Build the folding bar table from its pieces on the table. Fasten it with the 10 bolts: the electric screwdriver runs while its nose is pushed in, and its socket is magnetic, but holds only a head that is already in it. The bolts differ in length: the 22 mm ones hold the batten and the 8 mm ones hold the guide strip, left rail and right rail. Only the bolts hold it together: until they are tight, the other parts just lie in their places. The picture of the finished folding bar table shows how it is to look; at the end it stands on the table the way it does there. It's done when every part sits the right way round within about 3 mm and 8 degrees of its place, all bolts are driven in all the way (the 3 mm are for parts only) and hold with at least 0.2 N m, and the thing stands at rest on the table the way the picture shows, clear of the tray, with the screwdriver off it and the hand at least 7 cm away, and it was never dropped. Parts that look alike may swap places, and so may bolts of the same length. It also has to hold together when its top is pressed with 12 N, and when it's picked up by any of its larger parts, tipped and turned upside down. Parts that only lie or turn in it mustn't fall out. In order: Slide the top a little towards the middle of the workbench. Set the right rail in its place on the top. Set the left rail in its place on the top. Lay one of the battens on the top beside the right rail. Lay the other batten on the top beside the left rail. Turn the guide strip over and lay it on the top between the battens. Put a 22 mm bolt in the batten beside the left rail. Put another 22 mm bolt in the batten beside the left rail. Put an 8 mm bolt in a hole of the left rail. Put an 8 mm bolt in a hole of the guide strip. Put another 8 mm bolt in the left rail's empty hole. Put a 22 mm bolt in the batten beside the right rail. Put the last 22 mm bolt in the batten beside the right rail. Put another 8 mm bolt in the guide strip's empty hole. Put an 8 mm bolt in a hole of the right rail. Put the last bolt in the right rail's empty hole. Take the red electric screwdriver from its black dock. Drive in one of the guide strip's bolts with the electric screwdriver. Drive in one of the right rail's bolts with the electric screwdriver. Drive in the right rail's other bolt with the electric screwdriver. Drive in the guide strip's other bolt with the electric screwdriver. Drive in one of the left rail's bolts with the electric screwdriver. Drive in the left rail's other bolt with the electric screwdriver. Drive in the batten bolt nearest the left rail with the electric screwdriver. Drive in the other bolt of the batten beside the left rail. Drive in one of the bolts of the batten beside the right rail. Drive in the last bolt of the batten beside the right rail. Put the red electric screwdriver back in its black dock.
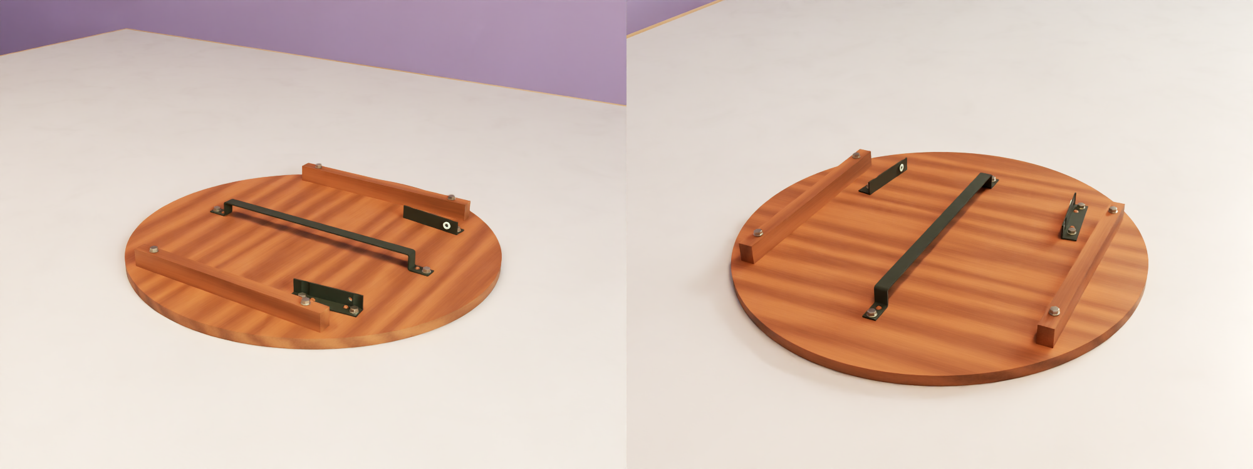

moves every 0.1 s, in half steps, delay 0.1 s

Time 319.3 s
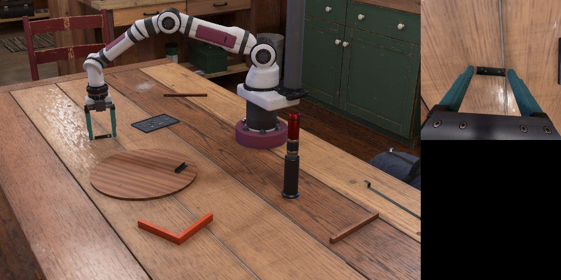C524 R407687669500600500595500532059

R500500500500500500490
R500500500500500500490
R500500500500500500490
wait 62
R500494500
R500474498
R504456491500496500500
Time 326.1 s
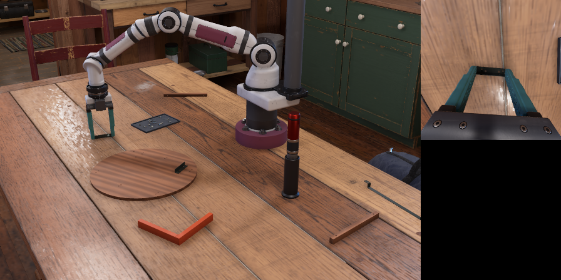C524 R407686669500600500595500531055

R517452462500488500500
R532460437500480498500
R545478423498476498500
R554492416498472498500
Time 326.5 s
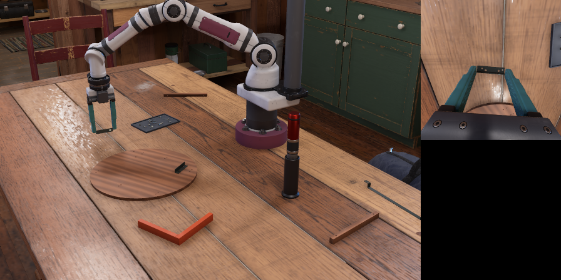C524 R412676659500600501591500542055

R562498418498470498500
R569498421498470498500
R575500424498472498500
R576504428498472498500
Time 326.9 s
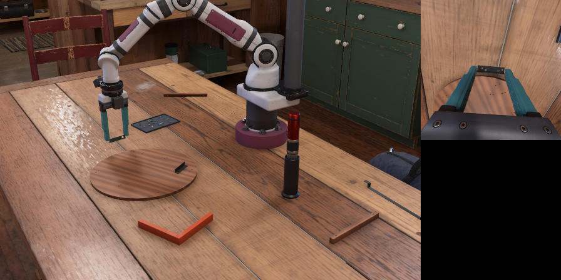C524 R425675641499600500579500561055

R574512440499474496500
R567520455499478496500
R541530473498486498500
R519534487
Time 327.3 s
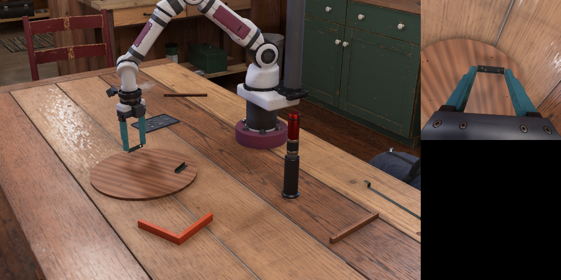C524 R440679629501600500568499574055

R507522497498498500500
hold
R500504500
hold
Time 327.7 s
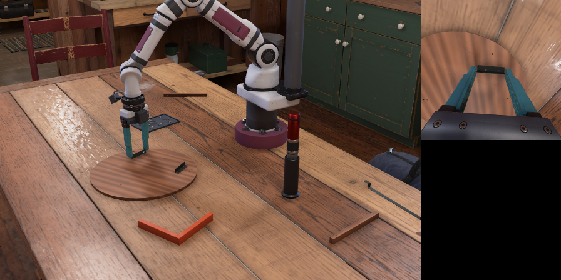C524 R441682629501600499566500575055

hold
hold
hold
hold
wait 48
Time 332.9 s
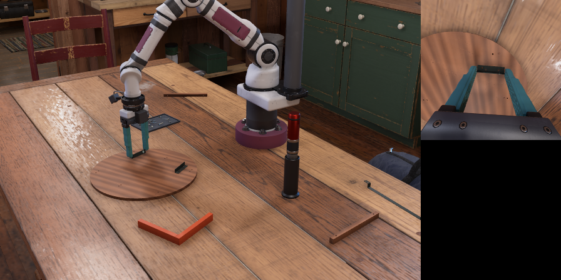C524 R441682629501600499566500575055

hold
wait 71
R502508500
R502512500
R502514500
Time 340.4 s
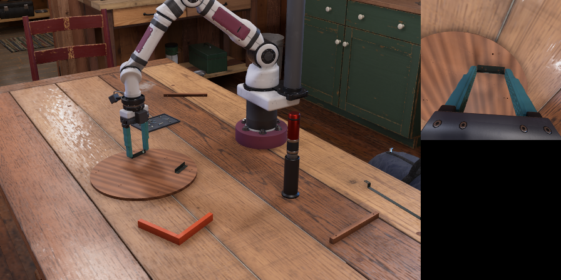C524 R442682628501600499566500575055

R500514502
R500514502
hold
R500512502
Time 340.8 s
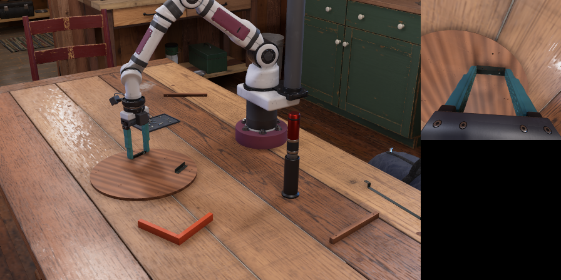C524 R442684628501600499566500575055

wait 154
R500510502
R500506500
R500502500
hold
hold
hold
hold
hold
hold
hold
hold
hold
hold
hold
hold
hold
hold
hold
hold
hold
hold
hold
hold
hold
hold
hold
hold
hold
hold
hold
hold
hold
hold
hold
hold
hold
hold
hold
hold
hold
hold
hold
hold
hold
hold
hold
hold
hold
hold
hold
hold
hold
hold
hold
hold
hold
hold
hold
hold
hold
hold
hold
hold
hold
hold
hold
hold
hold
hold
hold
hold
hold
hold
hold
hold
hold
hold
hold
hold
hold
hold
hold
hold
hold
hold
hold
hold
hold
hold
hold
hold
hold
hold
hold
hold
hold
hold
hold
hold
hold
hold
hold
hold
hold
hold
hold
hold
hold
hold
hold
hold
hold
hold
hold
hold
hold
hold
hold
hold
hold
hold
hold
hold
hold
hold
hold
hold
hold
hold
hold
hold
R500502502498500498500
R498502502492500488500
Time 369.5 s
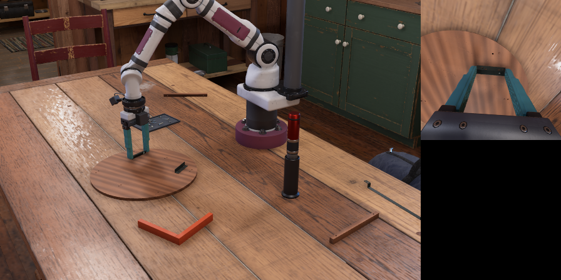C524 R442684628501600499566500575055

R497502504483500481500
R497500504478500476500
R498500502476500475500
R500500500480500478500
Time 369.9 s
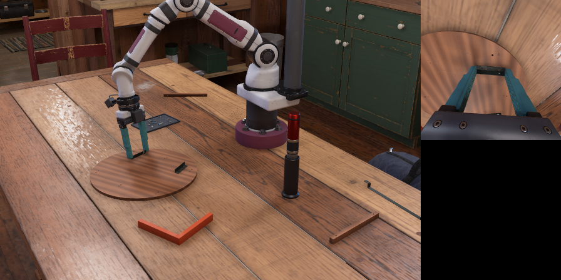C524 R441684629514598488566500575055

R500500500485500483500
R498504502
R498506500
R498506500500500500500
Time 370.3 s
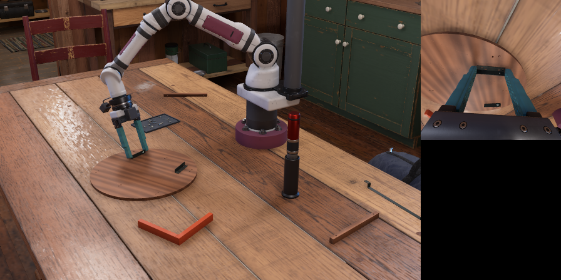C524 R441684629527594477566500575055

hold
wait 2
R498506500
hold
hold
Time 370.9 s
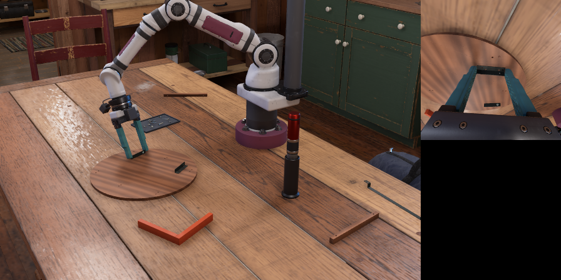C524 R441684629527593476566500575055

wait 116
R500506500502502502515
hold
hold
hold
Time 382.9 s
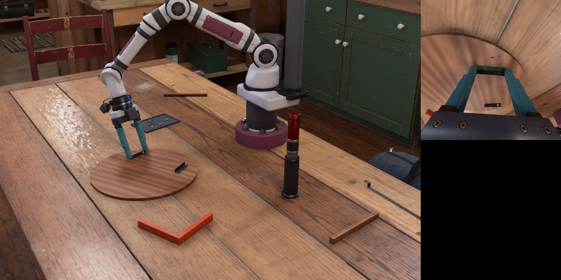C524 R441684629527593476567500575057

hold
hold
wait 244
R500500500
R500482500
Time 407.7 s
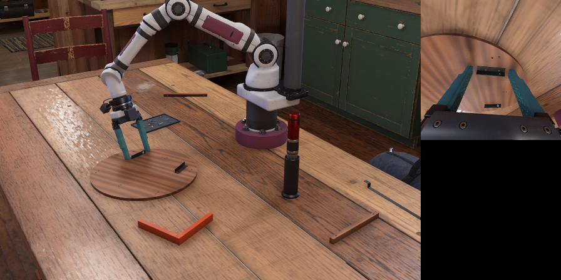C524 R441684629526594477567500575069

R497458504500502500460
R484450523502510498460
R465454547504520499460
R453470567506530499469
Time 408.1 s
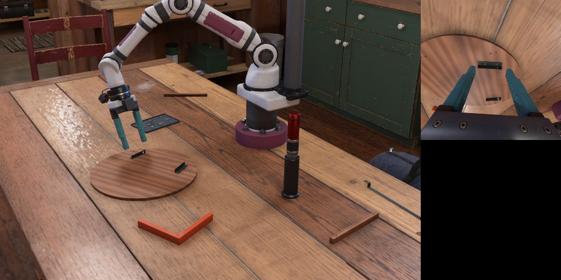C524 R439676632525594476571499571051

R450490582508536499500
R451502591508538499500
R455506591508538499500
R462506595511538498500
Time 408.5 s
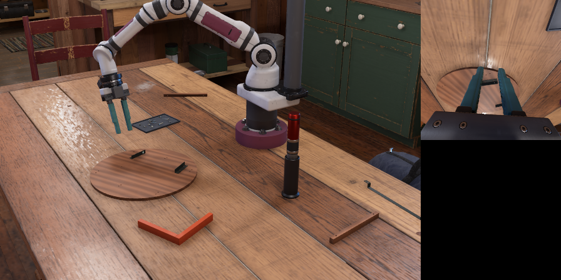C524 R428673651519595475587495549028

R470506598511538498500
R475506601508538499500
R479506604508538499500
R483504603510538500500
